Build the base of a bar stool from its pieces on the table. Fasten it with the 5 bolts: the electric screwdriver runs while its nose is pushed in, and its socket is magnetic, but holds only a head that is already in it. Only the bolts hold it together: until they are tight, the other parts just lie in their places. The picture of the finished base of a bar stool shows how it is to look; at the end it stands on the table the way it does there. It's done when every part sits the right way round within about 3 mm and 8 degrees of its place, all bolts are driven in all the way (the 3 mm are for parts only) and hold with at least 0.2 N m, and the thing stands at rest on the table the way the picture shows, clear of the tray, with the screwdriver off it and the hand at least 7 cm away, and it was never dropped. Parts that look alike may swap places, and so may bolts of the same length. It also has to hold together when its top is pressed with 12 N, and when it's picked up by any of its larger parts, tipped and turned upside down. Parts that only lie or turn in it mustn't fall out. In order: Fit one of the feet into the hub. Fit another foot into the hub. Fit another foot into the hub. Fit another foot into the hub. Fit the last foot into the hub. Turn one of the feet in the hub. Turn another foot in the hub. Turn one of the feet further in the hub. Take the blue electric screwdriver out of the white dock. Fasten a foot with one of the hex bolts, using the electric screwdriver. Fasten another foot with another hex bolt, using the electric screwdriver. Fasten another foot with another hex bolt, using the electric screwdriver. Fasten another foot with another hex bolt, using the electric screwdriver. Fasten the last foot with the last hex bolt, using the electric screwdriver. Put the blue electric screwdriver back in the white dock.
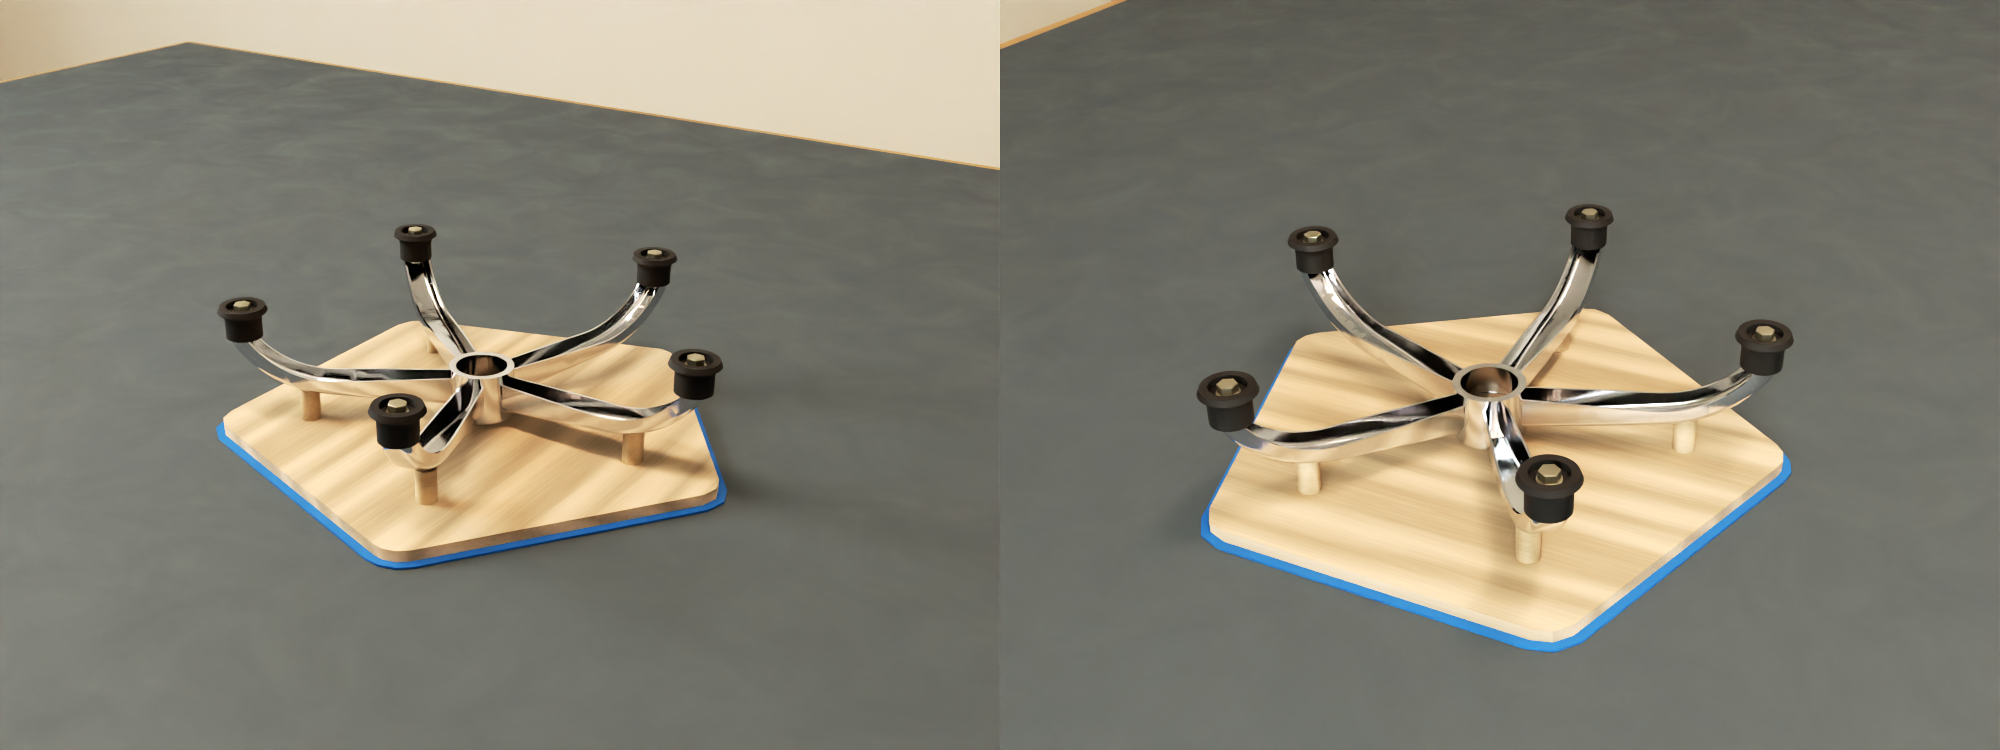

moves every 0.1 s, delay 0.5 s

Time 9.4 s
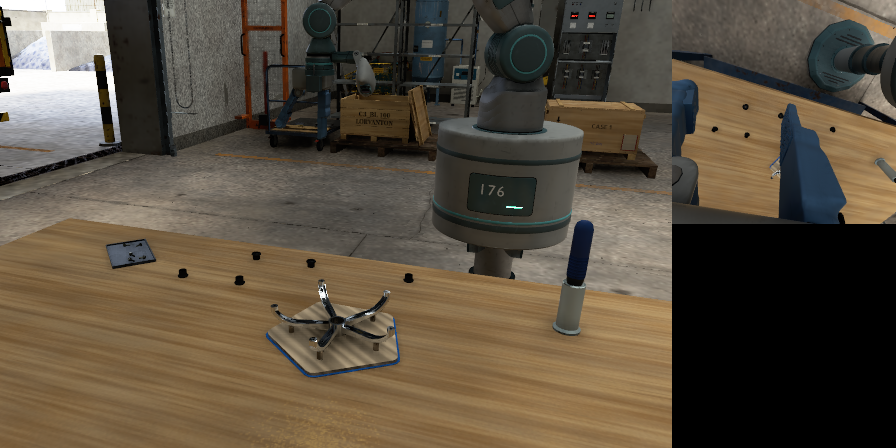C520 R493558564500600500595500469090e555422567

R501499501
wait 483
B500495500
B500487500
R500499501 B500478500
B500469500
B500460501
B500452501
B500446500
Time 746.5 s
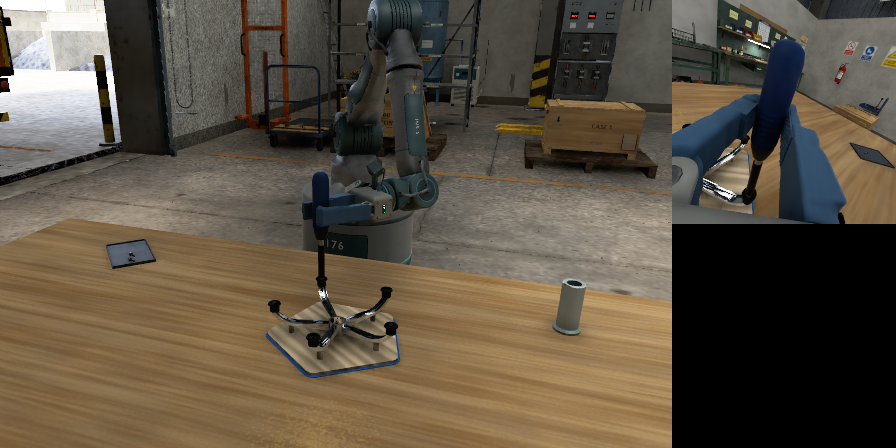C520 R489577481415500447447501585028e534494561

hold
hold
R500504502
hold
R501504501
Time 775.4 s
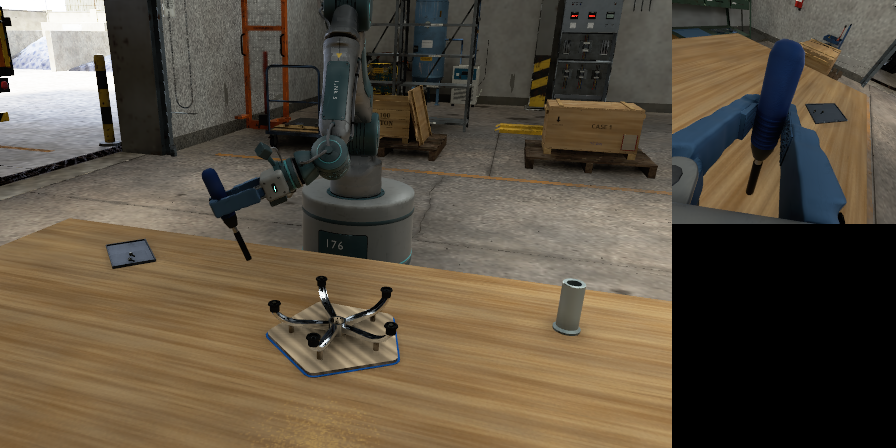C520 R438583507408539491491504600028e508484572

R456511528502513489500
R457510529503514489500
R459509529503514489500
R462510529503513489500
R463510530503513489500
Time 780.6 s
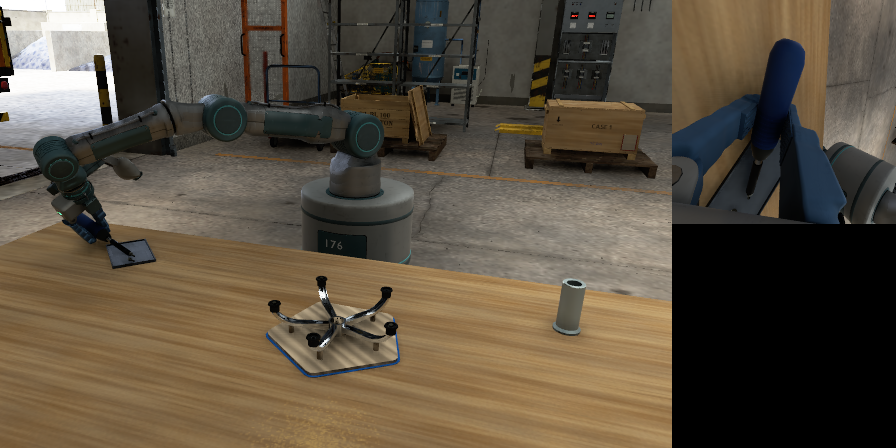C520 R357619564506584554558453567028e433548578

hold
hold
hold
hold
hold
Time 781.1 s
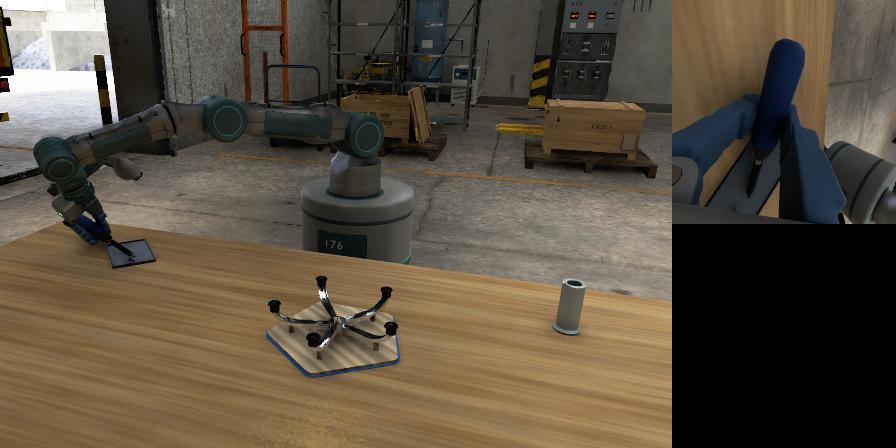C520 R357619564506584554557453567028e433548578

hold
hold
hold
hold
hold
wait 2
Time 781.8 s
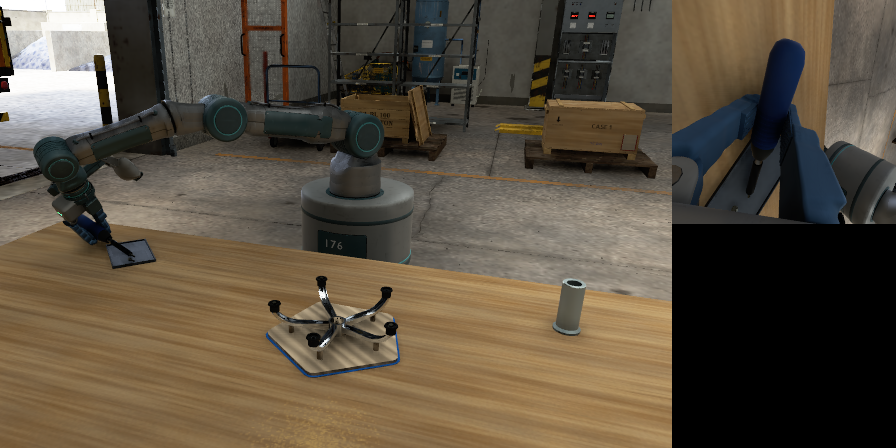C520 R357619564506584554557453567028e433548578

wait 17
R502498501501500502500
R503496500502499503500
R504495499503499504500
R504495499502499504500
R503495500502499504500
R503495499503499504500
R502495499503499504500
R501495499502499504500
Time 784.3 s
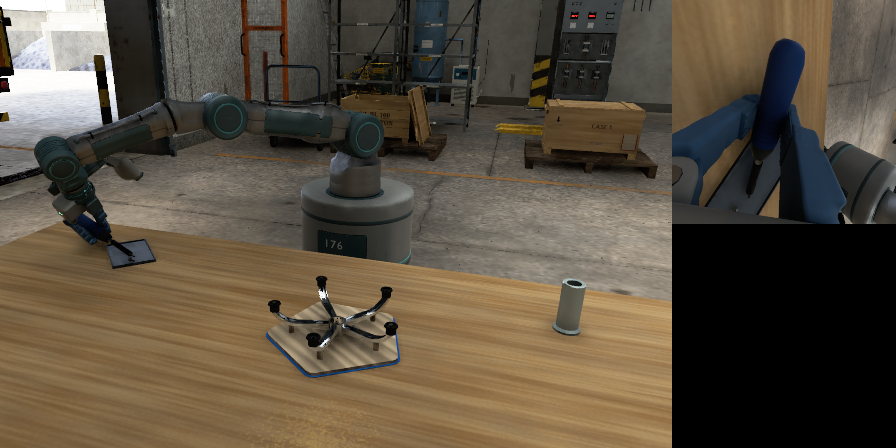C520 R358619563505584555558453567028e434546578

R502495499502499505500
R503495499502499504500
R503495499503499504500
R502494499503499504500
R502495499502500504500
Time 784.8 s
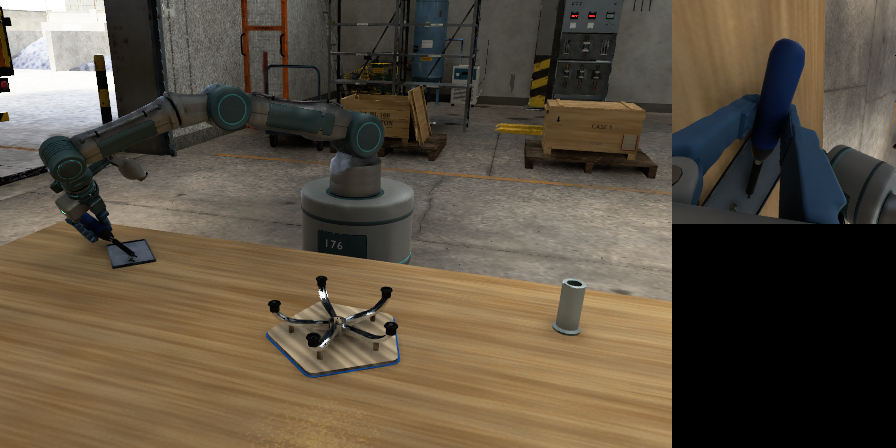C520 R359617562499582557559454566028e436541576

hold
hold
hold
hold
hold
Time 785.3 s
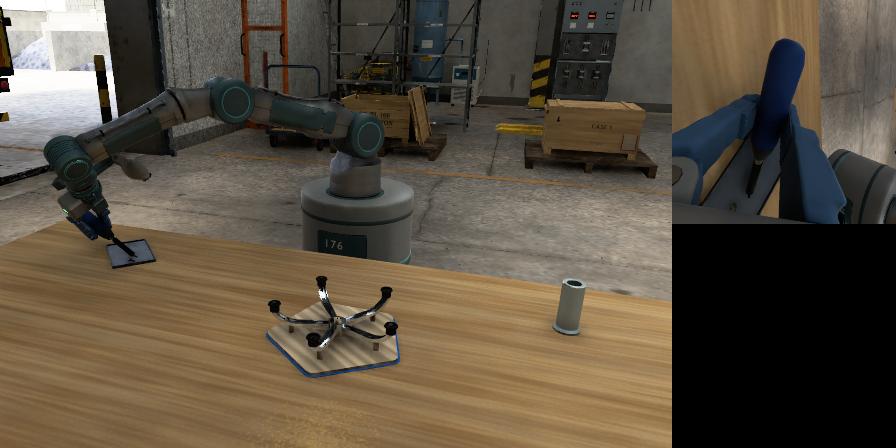C520 R359615561494580560560455566028e438537575

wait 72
R502496500
R503492499
R507486493500498503500
R512482486500496504500
R519482476499494506500
R524485469499493508500
R531484464499492509500
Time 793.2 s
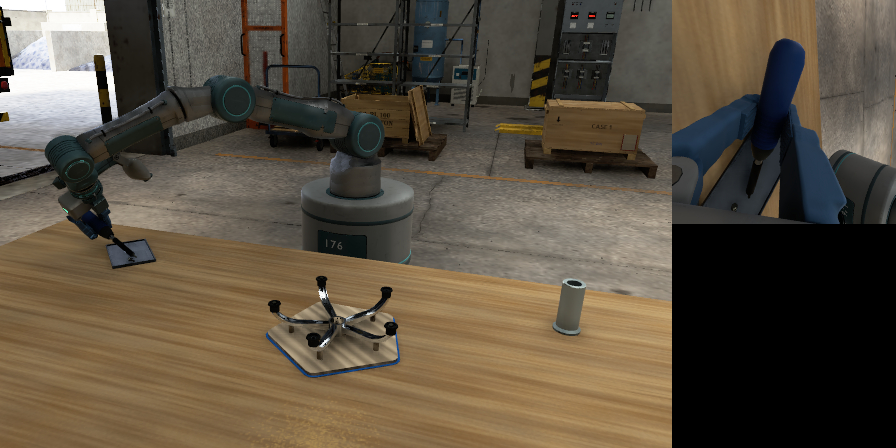C520 R359614561492579561561456565028e439536575

R536482463498491510500
R537482462498491510500
R537483462498491509500
R535485462499491509500
R535485463499491509500
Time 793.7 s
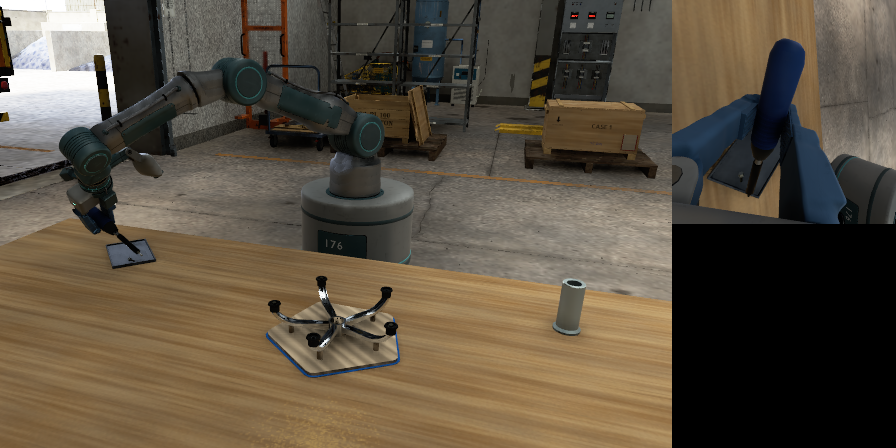C520 R366607551480578559560461570028e448524571

R536485463499491509500
R536485464498491509500
R536485463498491510500
R537483461498491510500
R538485460499491510500
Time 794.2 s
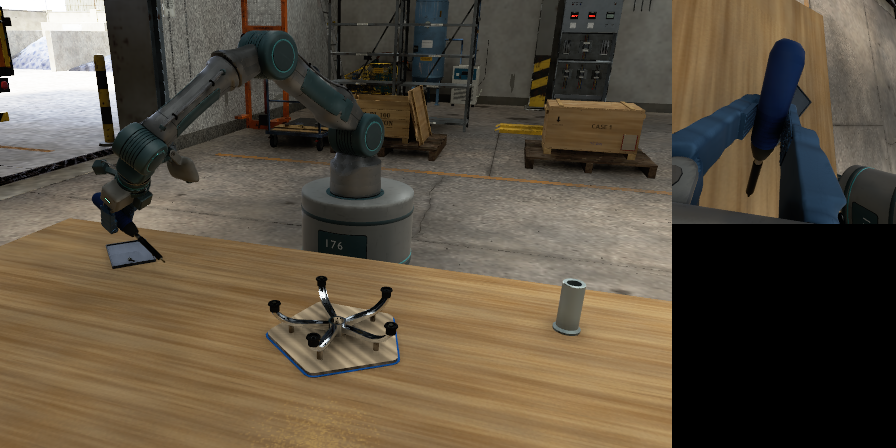C520 R385599530456573552552474581028e466510564

R538486460499491510500
R538487460499491510500
R538487461499491509500
R537487462498491509500
R537487463498491510500
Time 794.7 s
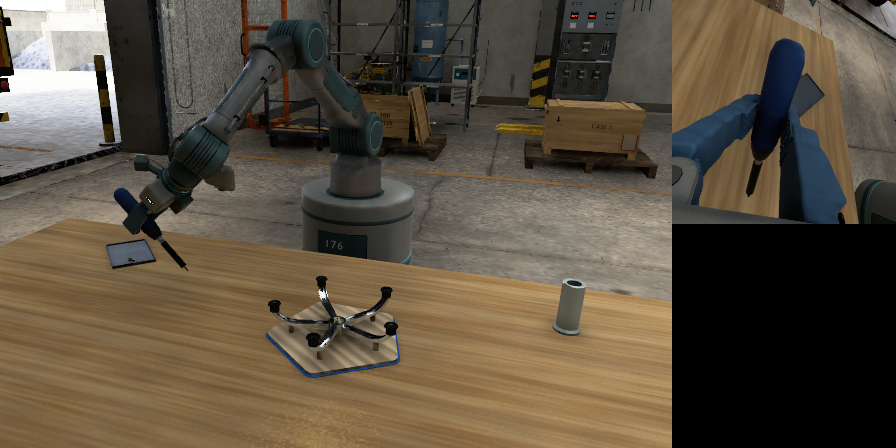C520 R404592509435564541542485590028e483505558

R539486462499491510500
R540487462499491510500
R540488463498491510500
R540489465498490510500
R539489465499490510500
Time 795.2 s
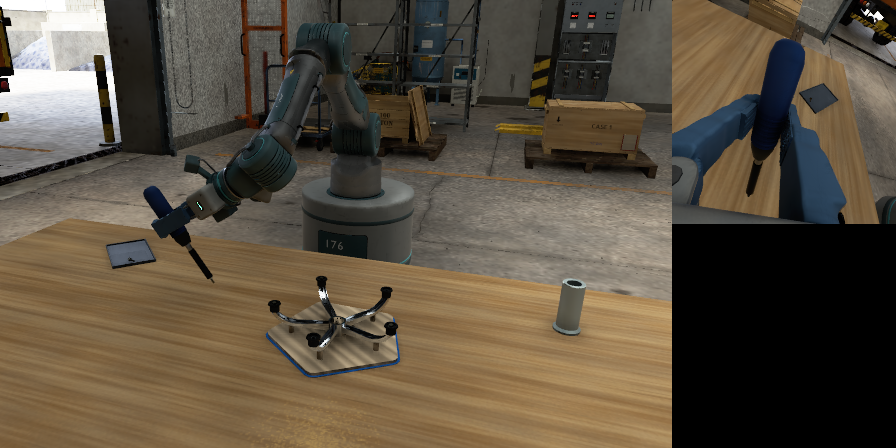C520 R424586487419552528528493596028e498507551

R539488465499491510500
R539488467499491510500
R540488468498490510500
R540488469498490510500
R540488469499491510500
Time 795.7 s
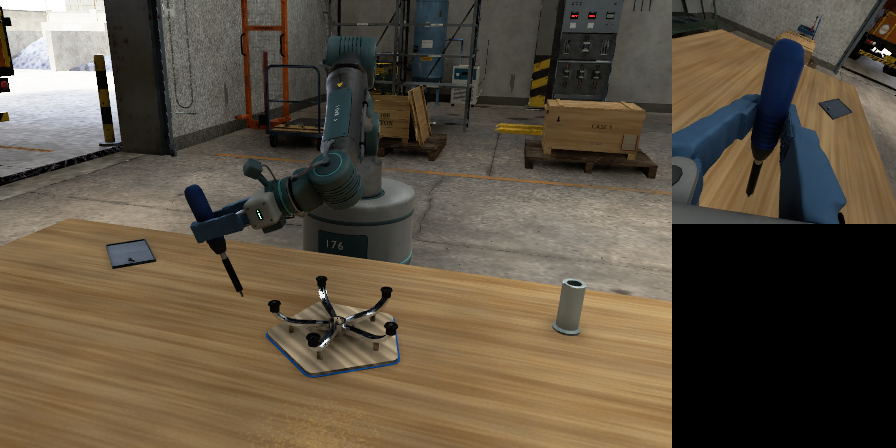C520 R446580466407535512512499599028e512514544

R540490469499491510500
R539493470498491510500
R532497477498492509500
R523501484499494506500
R512502491500496503500
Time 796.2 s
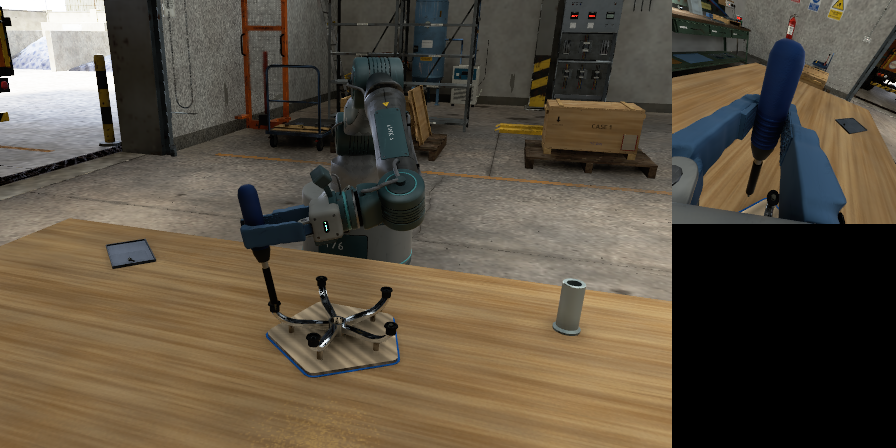C520 R467574448402518495495502600028e525525538

R505502496500498502500
hold
R500499501
hold
hold
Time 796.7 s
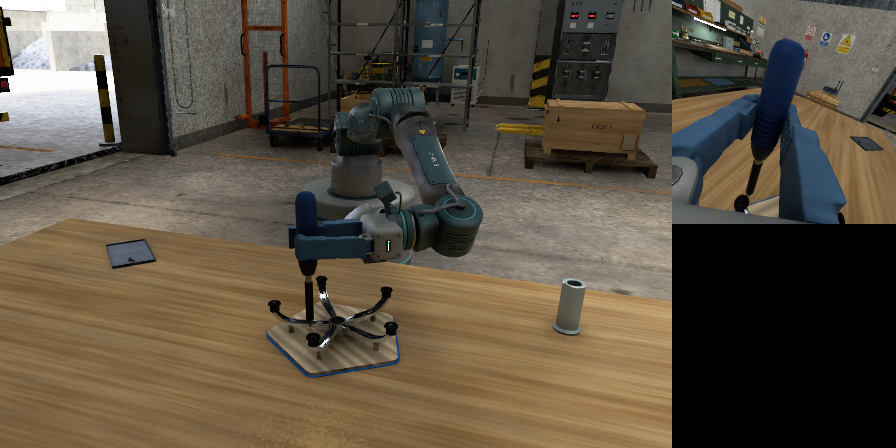C520 R486572433402502481481501598028e535539534

hold
hold
hold
R499498502
hold
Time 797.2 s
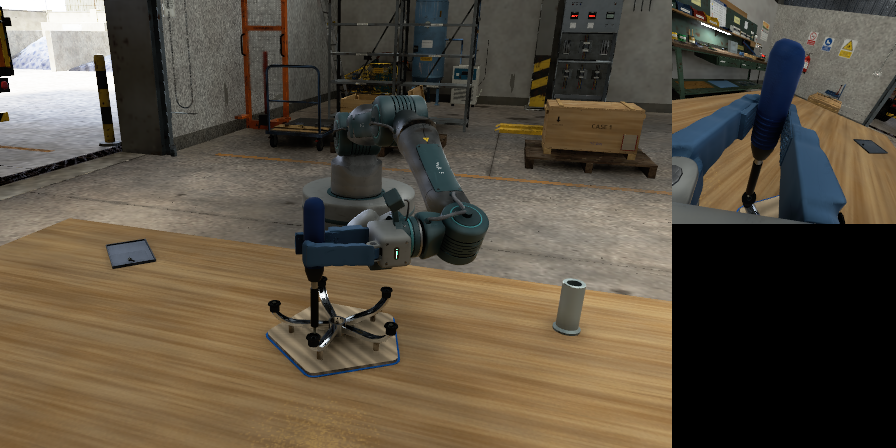C520 R488573431402500479479501598028e536542534

hold
R499498502
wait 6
R499498502
R497500502
R497501503
R497501502
R499501502
R499502502
R500501502
R499500501
R499500501
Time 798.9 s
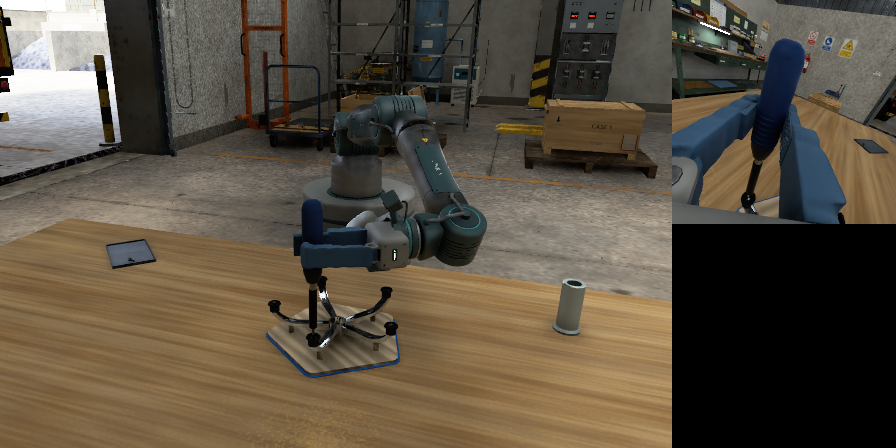C520 R487574432402500479479501598028e535542534

R499501502
R499502502
R499498501
hold
hold
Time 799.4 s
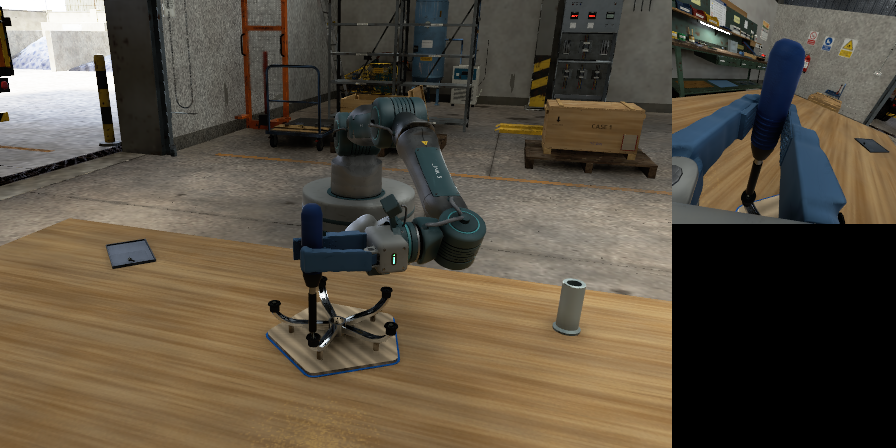C520 R487576432402500479479501598028e535543533

hold
hold
hold
hold
hold
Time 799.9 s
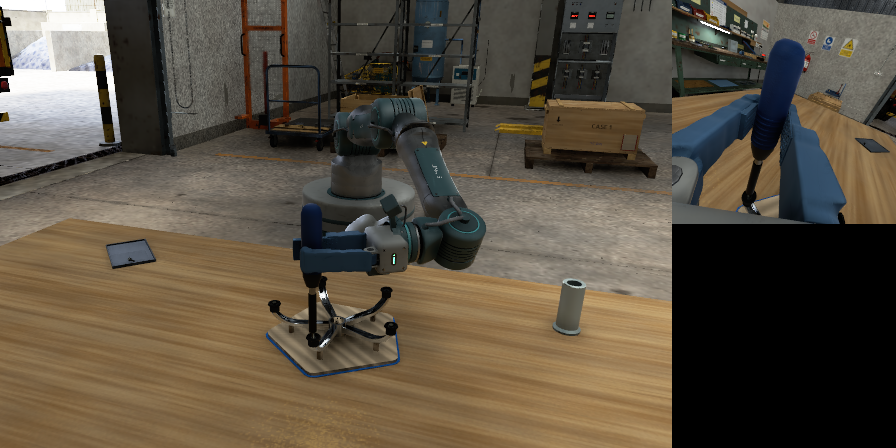C520 R487576431402501479479501598028e535543533

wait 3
R500498503
hold
R500500503
R499502503
R499503502
R499498501500500500500
hold
hold
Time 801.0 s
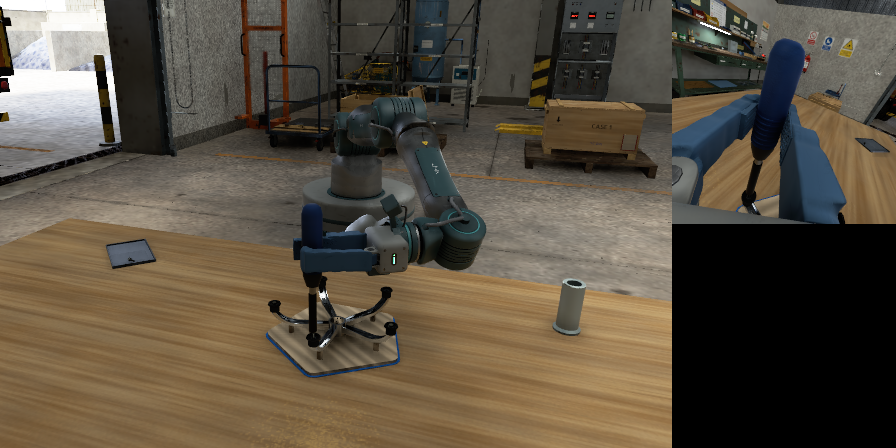C520 R487576432402500479479501598028e535543533

R499498502500500500500
hold
hold
hold
hold
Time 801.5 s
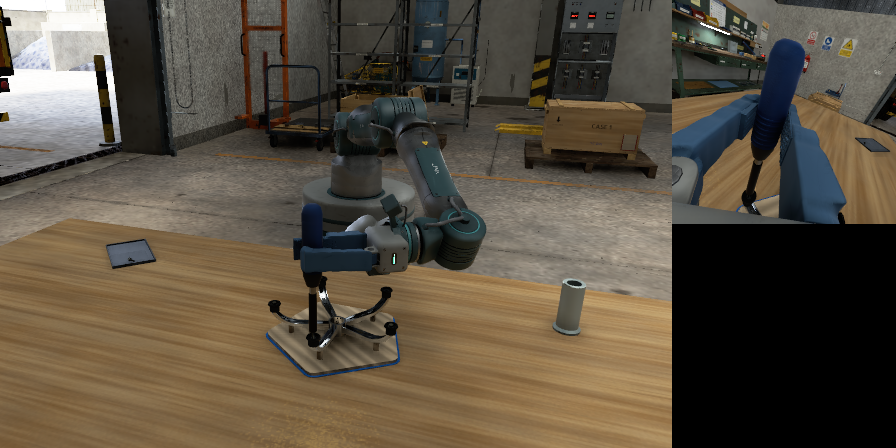C520 R487576432402500479479502598028e535543533

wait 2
R500498502
R500498503
hold
R500499503
R500500502
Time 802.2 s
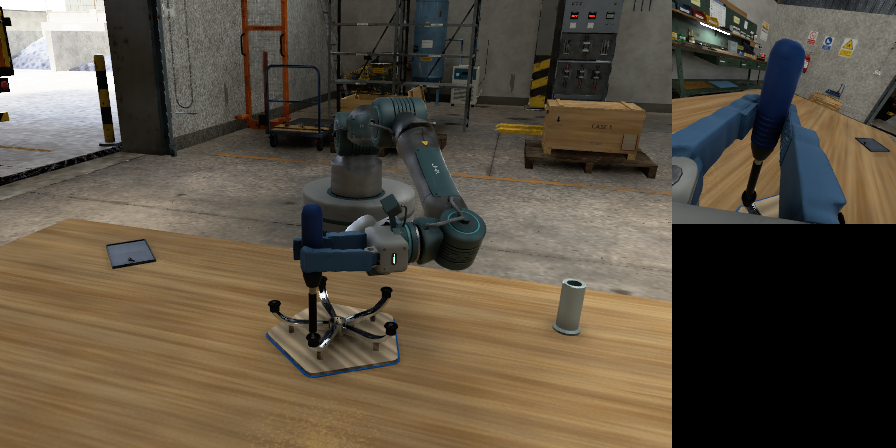C520 R487576432402500479479502598028e535543533

R500501502500500500500
R500501502
hold
hold
hold
